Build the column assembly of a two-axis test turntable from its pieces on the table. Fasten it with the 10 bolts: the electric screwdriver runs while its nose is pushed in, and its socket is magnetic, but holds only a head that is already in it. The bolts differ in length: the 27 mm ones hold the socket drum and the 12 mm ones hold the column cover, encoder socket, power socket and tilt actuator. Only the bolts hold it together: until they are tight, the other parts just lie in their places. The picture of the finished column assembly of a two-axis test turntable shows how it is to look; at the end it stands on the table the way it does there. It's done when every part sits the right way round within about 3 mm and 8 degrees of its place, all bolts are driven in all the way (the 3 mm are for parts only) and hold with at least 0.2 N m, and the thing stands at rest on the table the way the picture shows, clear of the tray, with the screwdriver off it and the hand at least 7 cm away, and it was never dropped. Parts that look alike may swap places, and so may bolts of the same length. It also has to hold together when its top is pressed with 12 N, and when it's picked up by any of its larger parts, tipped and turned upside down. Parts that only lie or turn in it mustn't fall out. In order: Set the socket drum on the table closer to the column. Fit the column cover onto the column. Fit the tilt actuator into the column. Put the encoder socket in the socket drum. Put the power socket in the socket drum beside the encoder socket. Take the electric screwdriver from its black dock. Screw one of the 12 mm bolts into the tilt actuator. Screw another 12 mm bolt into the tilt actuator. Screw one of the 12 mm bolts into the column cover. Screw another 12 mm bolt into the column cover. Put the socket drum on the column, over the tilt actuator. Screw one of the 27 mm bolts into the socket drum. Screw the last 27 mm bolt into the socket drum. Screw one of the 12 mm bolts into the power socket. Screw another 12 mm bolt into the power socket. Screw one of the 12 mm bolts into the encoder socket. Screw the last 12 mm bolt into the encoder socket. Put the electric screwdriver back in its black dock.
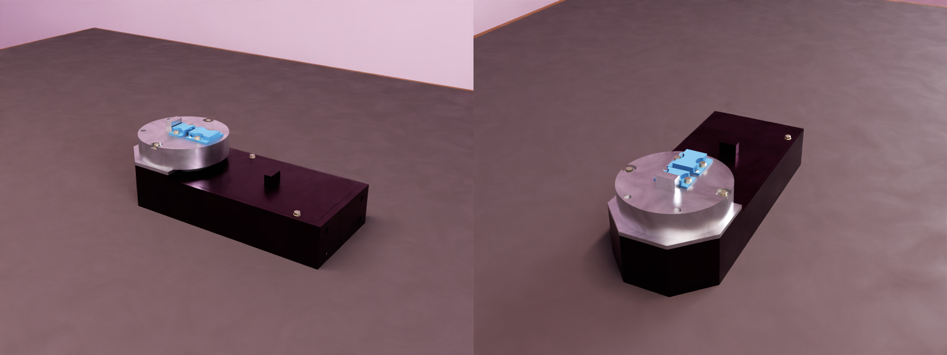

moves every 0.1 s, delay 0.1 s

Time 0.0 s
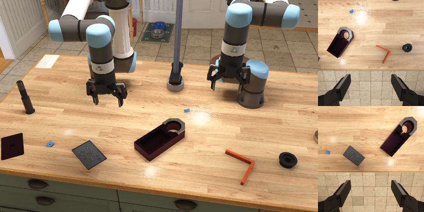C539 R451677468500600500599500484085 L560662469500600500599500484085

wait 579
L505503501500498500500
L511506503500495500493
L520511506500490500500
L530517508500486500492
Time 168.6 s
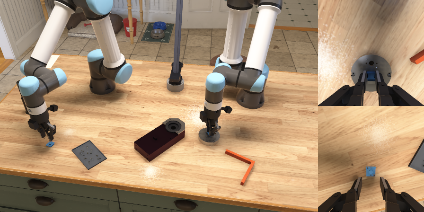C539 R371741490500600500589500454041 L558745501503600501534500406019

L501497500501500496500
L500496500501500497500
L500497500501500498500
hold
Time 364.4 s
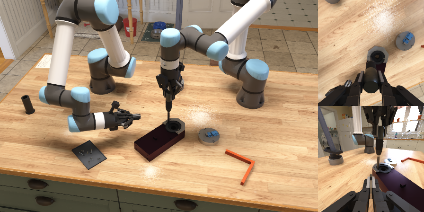C539 R473728509592518535536500407002 L509703514500600500577500436030

hold
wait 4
L500499499
L500494499
L497490499499502500500
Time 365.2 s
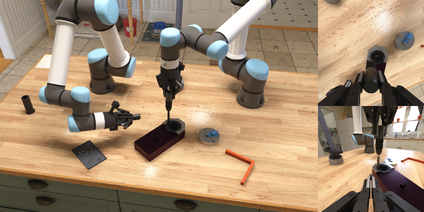C539 R473728509592518535536500407002 L509702514500600501577500436030

L493484499499505500500
L483482500500513500500
L472481499500520500500
L466479498500525500500
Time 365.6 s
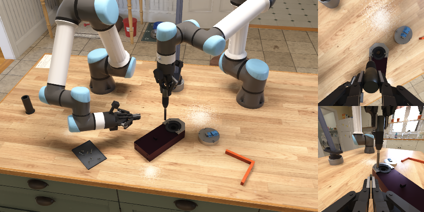C539 R473728509592518535536500407002 L504695514500600500567500426030

L463477497500527500500
L462478498500528500500
L462479499501528500500
L464480499501526500500
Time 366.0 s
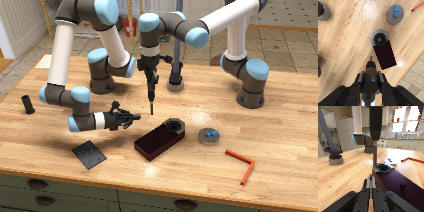C539 R473728509592518535536500407002 L488686513501600499531499405030

L469484499500522500500
L479493499500515501500
L491503500500507501500
L497505500500503501500
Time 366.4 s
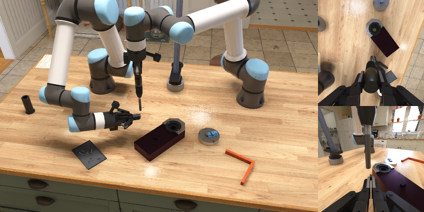C539 R473728509592518535536500407002 L476681512501600500503500400030

hold
L500499500
hold
hold
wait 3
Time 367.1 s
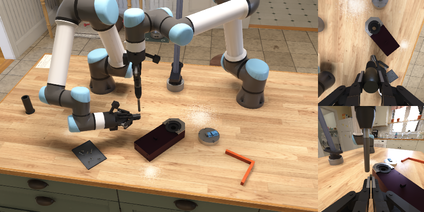C539 R473728509592518535536500407002 L476682512500600500501500400030

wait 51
L500500499
L501502497
L502503495
L502503495
L501503497
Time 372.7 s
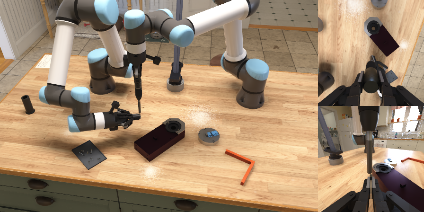C539 R473728509592518535536500407002 L476683511500600500501500400030

L501503498
hold
L501500500
hold
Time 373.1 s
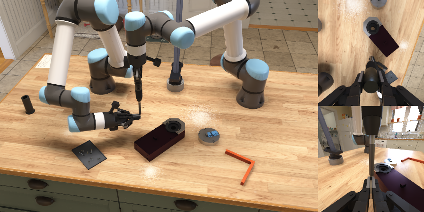C539 R473728509592518535536500407002 L477684510500600500501500400030

L500500501
hold
L499500501
L499500500500498500500
L499500500500491500500
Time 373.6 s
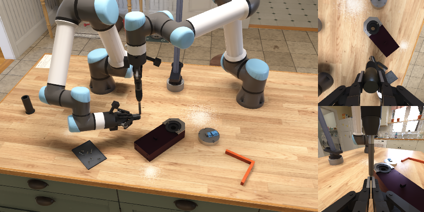C539 R473728509592518535536500407002 L477684511500600499502499400030

L499500499500484500500
L499500499500482500500
L500500499500481500500
L500500500500481500500
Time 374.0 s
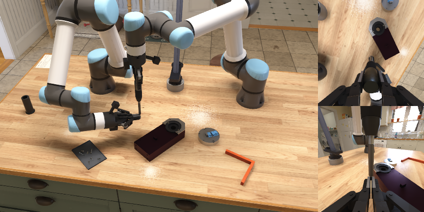C539 R473728509592518535536500407002 L476684510501600500525500403030

L501500501500481500500
L500500501500481500500
L500500501500481500500
L499500500500482500500
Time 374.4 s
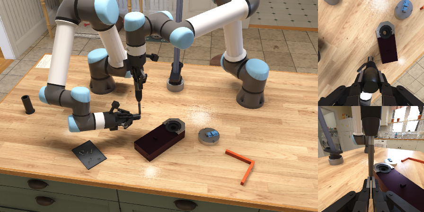C539 R473728509592518535536500407002 L476685511500600500553500415030

L499499500500482500500
L499499499500481500500
L499499499500481500500
L500499499500482500500
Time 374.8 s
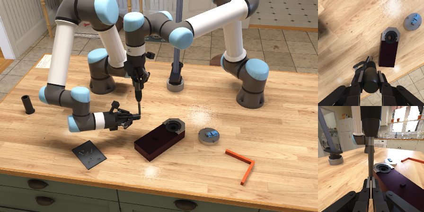C539 R473728509592518535536500407002 L476685510501600500575500433030

L501499499500482501500
L501499500499481501500
L500499500499481500500
L500499500499481499500
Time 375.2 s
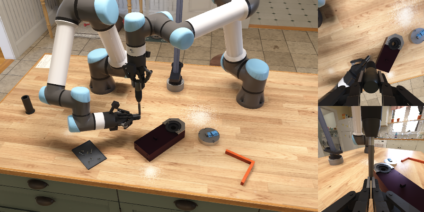C539 R473728509592518535536500407002 L476685510500600500591500458030

L500499500500481500500
L500499500499481500500
L499499500499481500500
L499499500500481500500
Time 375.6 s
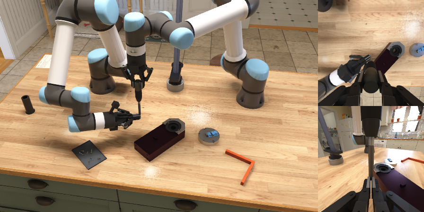C539 R473728509592518535536500407002 L476685510500600500599500486030

L500499500500482500500
L500499500499481500500
L500499500500484500500
L500499500500494500500
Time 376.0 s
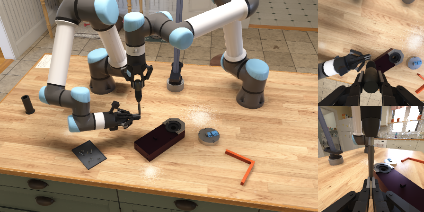C539 R473728509592518535536500407002 L476685510500600500599500514030

L500499500500502500500
hold
hold
hold
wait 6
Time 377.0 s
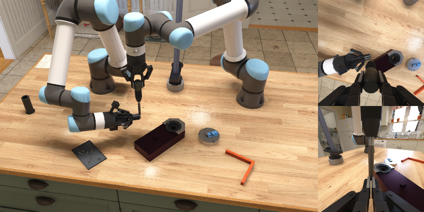C539 R473728509592518535536500407002 L476685510500600501599500515030

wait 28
R500500500500500500514
R500500500500500500504
R498500499 L500497500500501500500
R493499497 L499493498500502500500
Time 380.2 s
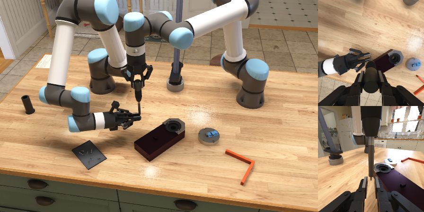C539 R473728509592518535536500407009 L476685510500600501599500515030

R486499493496498502500 L499494492500508500500
R479504486485493504500 L500503481500520500500
R473508478475488506500 L501514471500530500500
R470511473469484509500 L503523464500537500500
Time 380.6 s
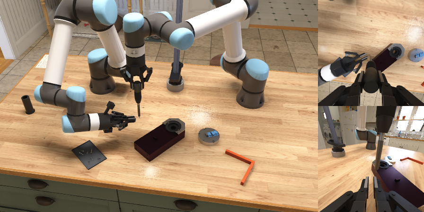C539 R466729505589527538542487410010 L476685505500600501600500493030

R469512470465482512500 L504525463500539500500
R470512471465482513500 L502521469500533500500
R470512470466481514500 L501517477499524500500
R470511469466481516500 L500515486499514500500
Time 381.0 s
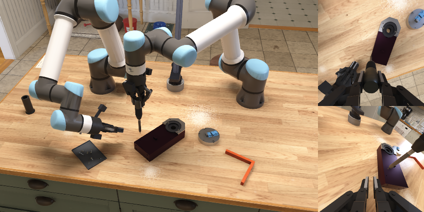C539 R452734492571560537568457440010 L477695490500600501583500444030

R470511469467482517500 L500511494500506500500
R468512469468482519500
R469513469470484520500
R469513467470485521500
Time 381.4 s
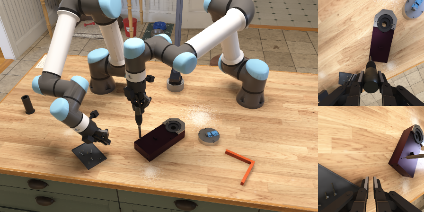C539 R438740478544588517590458484010 L477699487500600501577500437030

R470513469471486521500
R472512471473487521500
R476510475477490520500
R484506484484494514500
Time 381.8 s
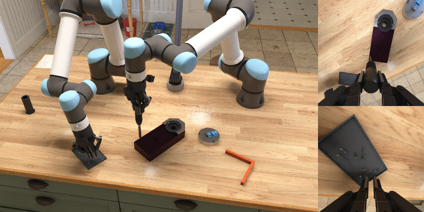C539 R425745464516598485598487516010 L477699487500600501577500437030

R491502492489497509500
R496501497
hold
hold
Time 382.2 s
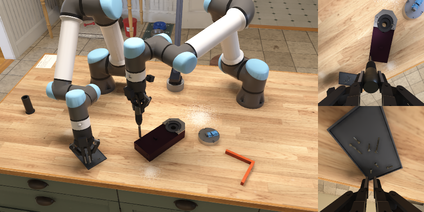C539 R421746461506596473598500520010 L477699487500600501577500437030

hold
hold
hold
hold
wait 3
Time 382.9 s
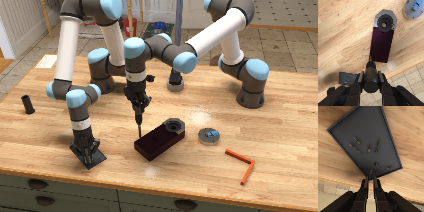C539 R422746461506596473598500520010 L477699487500600501577500437030

hold
hold
hold
hold
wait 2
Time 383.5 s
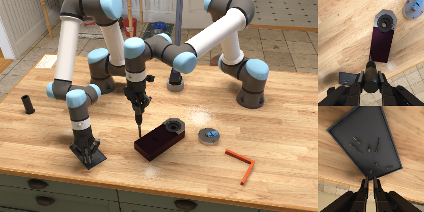C539 R422746461506596473598500520010 L477699487500600501577500437030

hold
hold
hold
hold
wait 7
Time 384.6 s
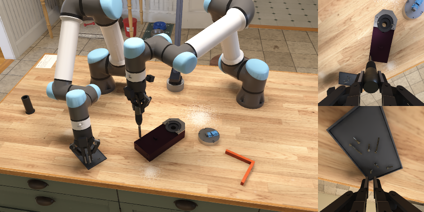C539 R422746461506596473598500520010 L477699487500600501577500437030

hold
hold
hold
hold
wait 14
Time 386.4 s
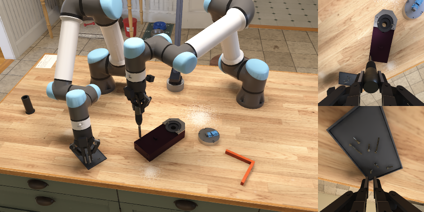C539 R422746461506596473598500520010 L477699487500600501577500437030

R500504500500499500500 L500501500
R501507500500498500500 L500502500
R501509499 L499502500
R500508499 L499502499
R500508500
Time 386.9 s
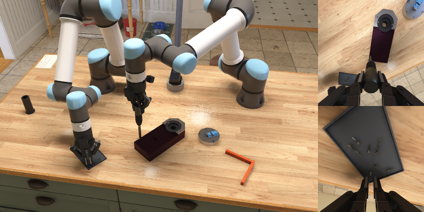C539 R422749461506596473598500522010 L477700487500600501577500437030

R500506500 L500500500
hold
R500503500500499500495 L500500499
R500503500500499500495
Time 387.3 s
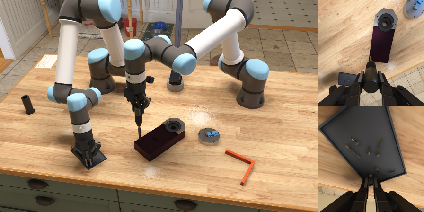C539 R422751461506596473598500522010 L477700487500600501577500437030

R500503500500500500495 L501500501
hold
L499500502
hold
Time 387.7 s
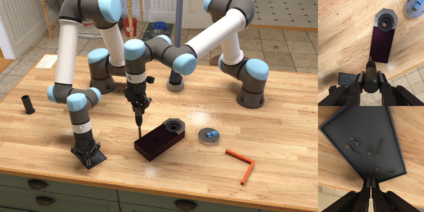C539 R422751461506596473597500523002 L477700487500600501577500437030

R500502500 L498500499
R501498500 L500500498
R501493500 L502501498
R500489500 L502500500
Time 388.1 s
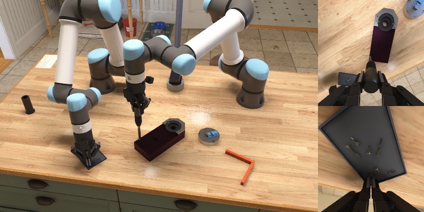C539 R422750461506596473597500523002 L476701487501600501577500437030

R499488500 L501499501
R499492500 L500498502
L498499501
hold
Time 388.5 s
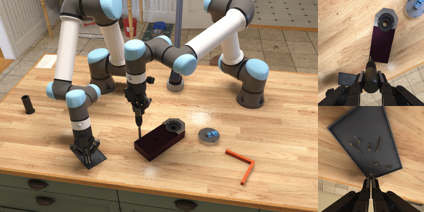C539 R422746461506596473597500523002 L477701487500600501577500437030

L498500498
L500499498
L502499499
L501499500
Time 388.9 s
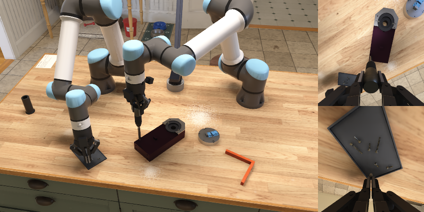C539 R422746461506596473597500523002 L476701487501600501577500437030

L500501501
hold
hold
hold
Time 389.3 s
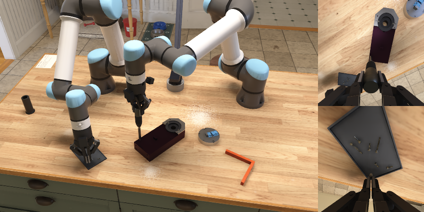C539 R422746461506596473597500523002 L477701487500600501577500437030

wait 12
R501496501501501499500 L500500500
R504492504502502498500 L500502500
R512489512507506493500 L500503500
R522490523514511485500 L500504500
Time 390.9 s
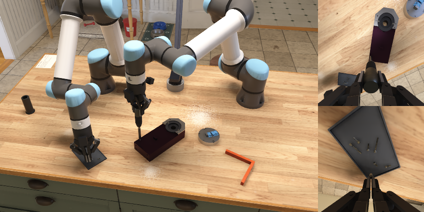C539 R422744462507596474598498521002 L477702487500600501577500437030

R528489529519516481500 L500503500
R532488533523519480500 L500504499
R532487533525520480500
R532488533527521481500
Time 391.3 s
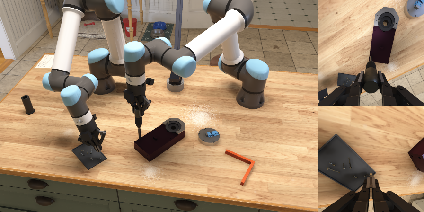C539 R434740474528596496596472495002 L476702487500600501577500437030

R533488533529522482500 L500503500
R534487532530522483500 L500504501
R534487533531522484500
R533487535533523485500
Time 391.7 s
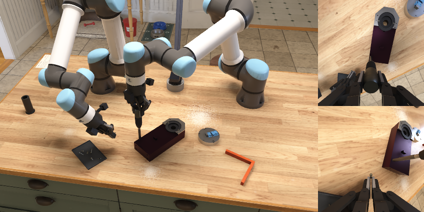C539 R448734488554582519577460451002 L476703487501600501577500437030

R531487533533522487500 L501503500
R531487531535522488500 L501504500
R529491525530518490500
R526496519522512493500
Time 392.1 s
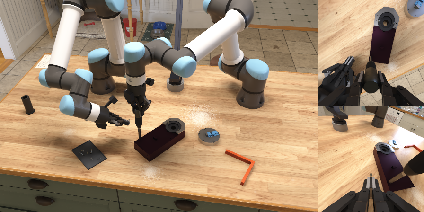C539 R462729502576557531548483414002 L477703487500600501577500437030

R521500513514507495500 L500504500
R515502508
R508502505502501499500
R504501502
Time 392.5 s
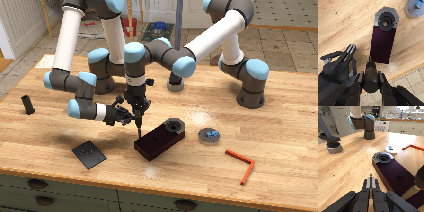C539 R471728509583545532536500407002 L477703487500600501577500437030

hold
R500500500
hold
hold
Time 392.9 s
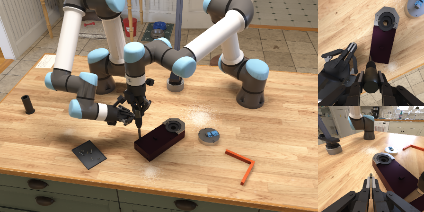C539 R472728509584544532536501407002 L477703487500600501577500437030

hold
L500504500
hold
L500504500
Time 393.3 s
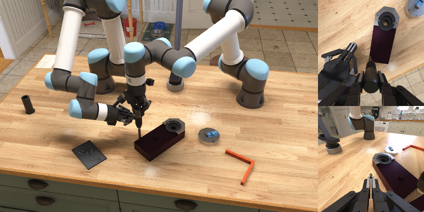C539 R472728509584544532535501407002 L476703487500600501577500437030

hold
L500504500
hold
L500504500
